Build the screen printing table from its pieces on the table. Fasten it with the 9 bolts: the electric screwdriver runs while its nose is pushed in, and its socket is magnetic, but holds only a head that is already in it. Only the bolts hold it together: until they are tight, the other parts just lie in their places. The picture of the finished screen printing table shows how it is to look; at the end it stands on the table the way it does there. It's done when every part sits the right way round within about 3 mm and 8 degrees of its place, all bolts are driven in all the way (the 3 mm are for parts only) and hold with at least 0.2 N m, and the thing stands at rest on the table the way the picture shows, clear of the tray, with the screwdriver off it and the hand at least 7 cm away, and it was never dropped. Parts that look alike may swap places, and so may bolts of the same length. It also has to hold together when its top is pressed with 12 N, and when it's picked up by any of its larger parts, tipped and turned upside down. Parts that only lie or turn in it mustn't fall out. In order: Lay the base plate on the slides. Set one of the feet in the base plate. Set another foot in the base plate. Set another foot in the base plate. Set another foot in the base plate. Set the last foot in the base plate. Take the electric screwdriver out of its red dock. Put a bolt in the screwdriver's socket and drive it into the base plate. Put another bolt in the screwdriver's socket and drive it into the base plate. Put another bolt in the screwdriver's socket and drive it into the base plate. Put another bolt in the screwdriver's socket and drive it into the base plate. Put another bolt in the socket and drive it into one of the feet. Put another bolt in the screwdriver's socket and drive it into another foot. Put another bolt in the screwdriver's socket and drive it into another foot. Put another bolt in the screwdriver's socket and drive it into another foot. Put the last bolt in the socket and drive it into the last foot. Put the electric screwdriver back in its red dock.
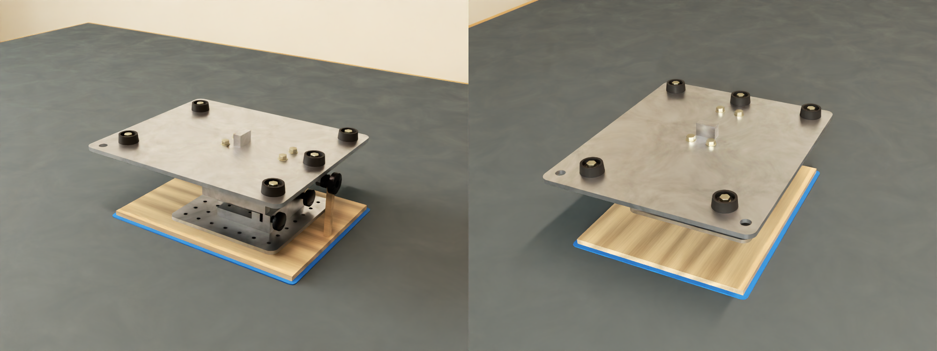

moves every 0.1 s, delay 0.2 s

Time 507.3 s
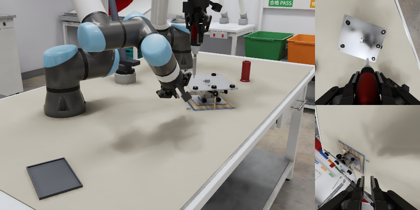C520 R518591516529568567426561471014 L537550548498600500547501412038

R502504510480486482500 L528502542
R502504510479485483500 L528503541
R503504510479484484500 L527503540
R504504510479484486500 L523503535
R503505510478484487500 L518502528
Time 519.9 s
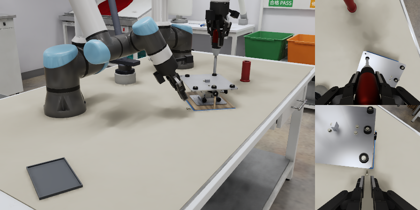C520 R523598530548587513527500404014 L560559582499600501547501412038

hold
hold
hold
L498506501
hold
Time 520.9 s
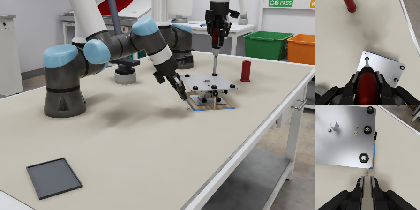C520 R523598530548587513527500404014 L560559582500600501547501412038

hold
L499507501
hold
hold
hold
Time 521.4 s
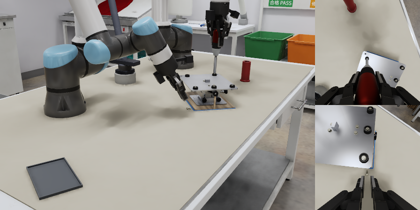C520 R523598530548587513527500404014 L560559582499600501547501412038

hold
L499509501
L499507501
hold
hold
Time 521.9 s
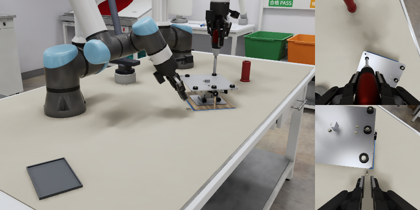C520 R523598530548587513527500404014 L560560582499600501547501412038

hold
hold
hold
hold
hold
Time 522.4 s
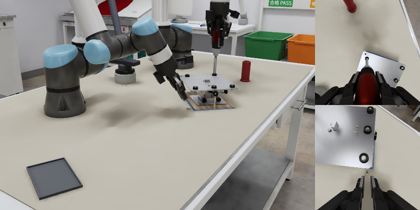C520 R523598530548587513527500404014 L560559582500600501547501412038

hold
hold
hold
hold
L499508501
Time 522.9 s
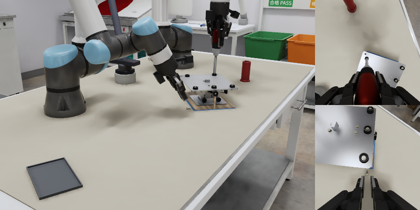C520 R523598530548587513527500404014 L560560582500600501547501412038

hold
L498508501
hold
hold
hold
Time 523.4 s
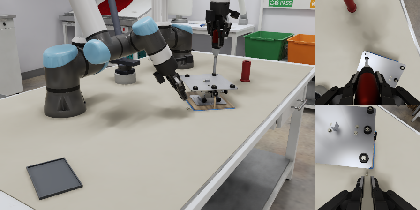C520 R523598530548587513527500404014 L560560582500600501547501412038

hold
L498509501
hold
hold
L498509501
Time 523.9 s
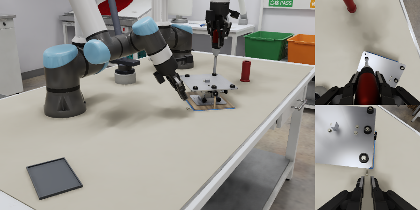C520 R523598530548587513527500404014 L560560582500600501547501412038

hold
hold
hold
hold
L498507501
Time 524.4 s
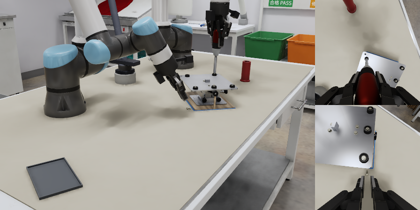C520 R523598530548587513527500404014 L560560582500600501547501412038

L498505501
L498502501
L499497501
L499492500
L499490500
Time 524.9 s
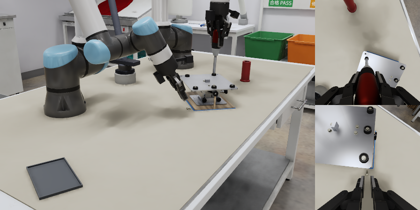C520 R523598530548587513527500404014 L560559582499600501547501412038

L500487500
L500489500
L500492500
L500494500
hold
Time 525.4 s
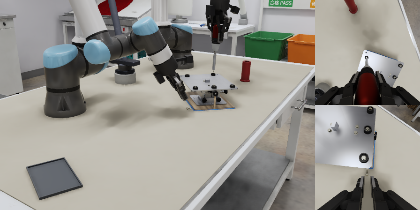C520 R523599530548587513527500404014 L559554582499600501547501412038

hold
hold
hold
hold
hold
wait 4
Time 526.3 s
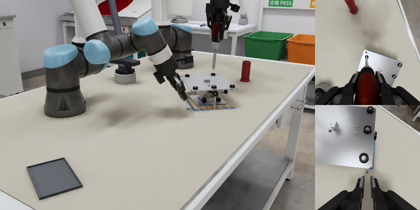C520 R523599530548587513527500404014 L559553582498600501547502412038

hold
hold
hold
hold
hold
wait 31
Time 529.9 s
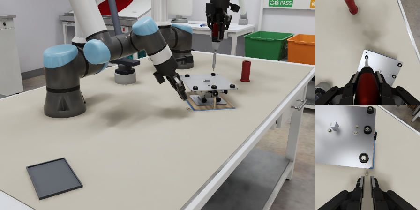C520 R523598530548587513527500404014 L559553582498600501547502412038

hold
hold
hold
hold
hold
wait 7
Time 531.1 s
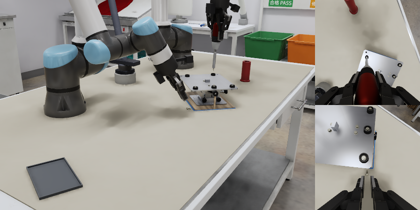C520 R523599530548587513527500404014 L559553582498600501547502412038

hold
hold
hold
hold
hold
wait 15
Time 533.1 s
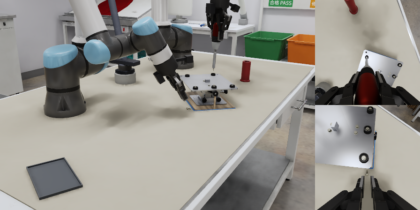C520 R523599530548587513527500404014 L559553582498600501547502412038

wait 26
L501500500499500499500
hold
L500499500499500499500
L499499500499500499500
L499499500499500499500
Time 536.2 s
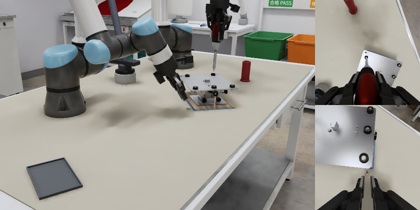C520 R523599530548587513527500404014 L560553582499600500547500412038

L500499500
hold
hold
hold
hold
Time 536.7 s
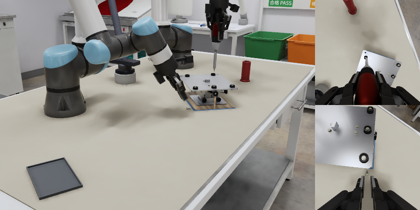C520 R523598530548587513527500404014 L560553582501600499547499412038

hold
hold
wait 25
L500500501
L499501501
L499502501
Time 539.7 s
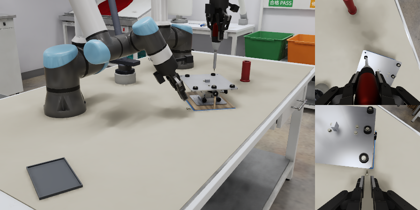C520 R523599530548587513527500404014 L560553582501600499547499412038

L499503500
L499505500
L499505501
L499504500
L500503500
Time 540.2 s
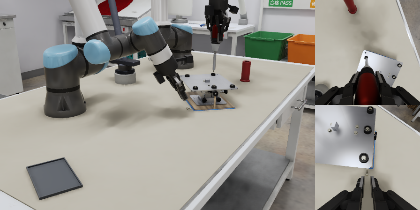C520 R523599530548587513527500404014 L559556582500600499547499412038

L500502500
hold
L500501500
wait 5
L500500500
L500499500
hold
L500498500
hold
L500499501
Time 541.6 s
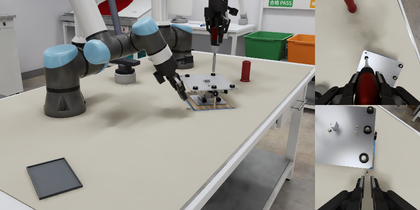C520 R523599530548587513527500404014 L559557582500600499547499412038

hold
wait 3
L500500500
hold
L500500499
hold
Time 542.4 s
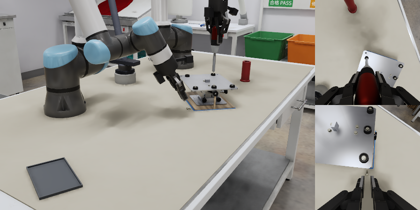C520 R523599530548587513527500404014 L559557583501600499547499412038

hold
hold
hold
hold
hold
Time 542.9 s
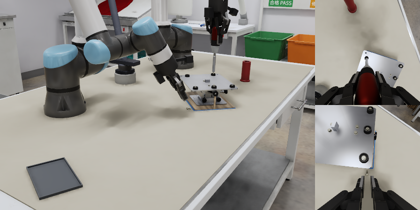C520 R523599530548587513527500404014 L559557582501600499547499412038

hold
hold
hold
hold
L500500500
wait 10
L501499499
L501500499
L501501499
L501501499
hold
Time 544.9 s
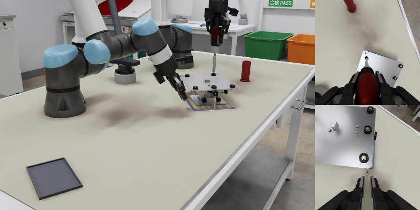C520 R523599530548587513527500404014 L559558582500600499547499412038

L500500500
L500500500
hold
hold
hold
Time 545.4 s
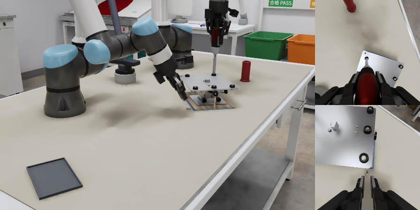C520 R523599530548587513527500404014 L559558582501600499547499412038

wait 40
L500500500
L500501500
L500501500
L499502500
L499504500
L499505501
L500505501
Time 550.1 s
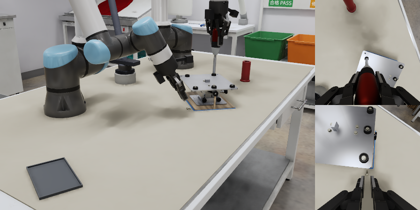C520 R523598530548587513527500404014 L559559582501600499547499412038

L500505501
hold
hold
hold
L499505501
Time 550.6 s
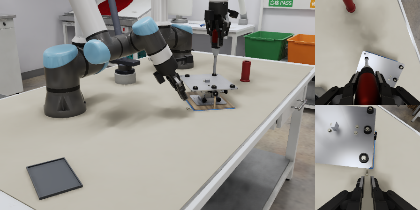C520 R523598530548587513527500404014 L560559582501600498547498412038

hold
hold
hold
hold
hold
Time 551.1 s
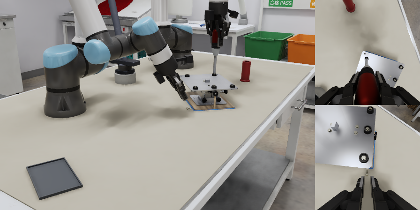C520 R523598530548587513527500404014 L560560582501600498547498412038

hold
hold
L499505501
hold
L499506501
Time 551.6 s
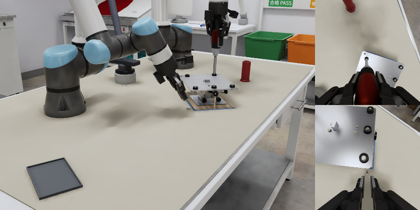C520 R523598530548587513527500404014 L560560582502600498547498412038

hold
hold
hold
hold
hold
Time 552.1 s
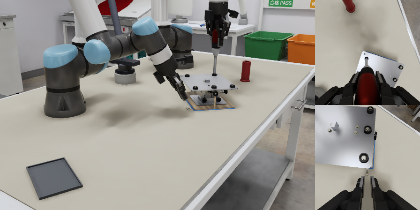C520 R523598530548587513527500404014 L560560582502600498547498412038

hold
L498507501
hold
hold
hold
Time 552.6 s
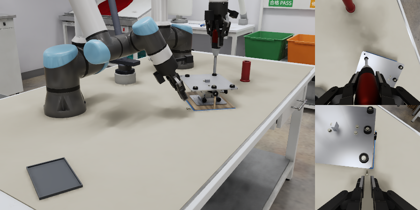C520 R523598530548587513527500404014 L560560582502600498547497412038

L499507501
hold
L499507501
hold
hold
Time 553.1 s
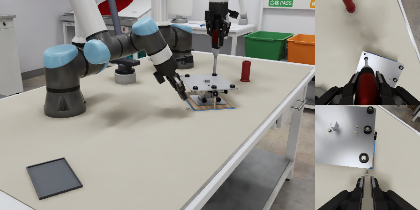C520 R523598530548587513527500404014 L560560582502600498547498412038

L498507501
hold
hold
hold
hold
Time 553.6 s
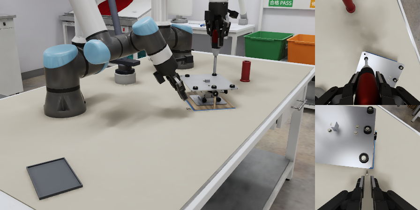C520 R523598530548587513527500404014 L560560582502600498547497412038

hold
hold
hold
hold
hold
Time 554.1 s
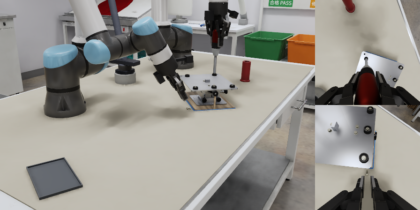C520 R523598530548587513527500404014 L560560582502600498547497412038

hold
hold
hold
hold
hold
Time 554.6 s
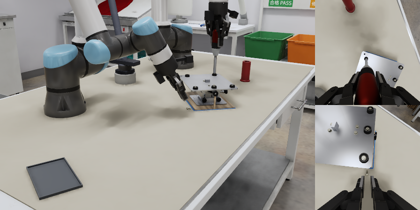C520 R523598530548587513527500404014 L560560582502600498547497412038

hold
hold
hold
hold
hold
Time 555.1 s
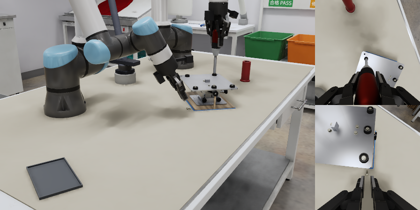C520 R523598530548587513527500404014 L560560582502600498547497412038

hold
hold
hold
hold
hold
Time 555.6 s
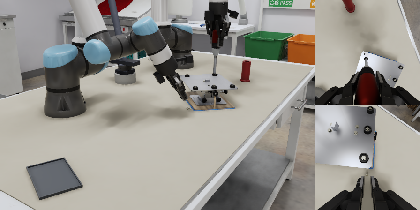C520 R523598530548587513527500404014 L560560582502600498547497412038

hold
hold
hold
hold
hold
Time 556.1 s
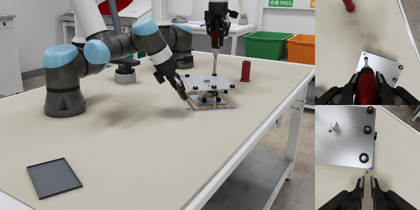C520 R523598530548587513527500404014 L560560582502600498547497412038

hold
hold
hold
hold
hold
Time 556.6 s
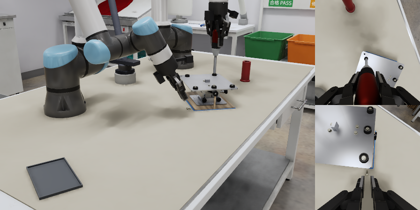C520 R523598530548587513527500404014 L560560582502600498547497412038

hold
hold
hold
hold
hold
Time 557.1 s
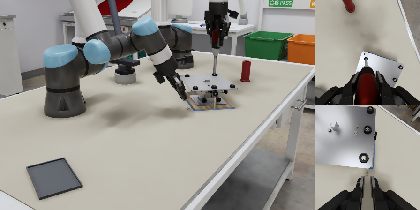C520 R523598530548587513527500404014 L560560582502600498547497412038

hold
hold
hold
hold
hold
